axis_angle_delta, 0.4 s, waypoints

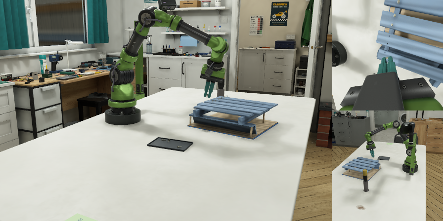R 398 60 151, -26 18 -95, 94 26 -21, 6. Camera 847 -1303 430, -42 88 -24, 90 43 0

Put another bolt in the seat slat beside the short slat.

position: -1.0 5.7 -2.6; rotation: 0.48 -0.51 0.72 17.0; gripper: 0.0
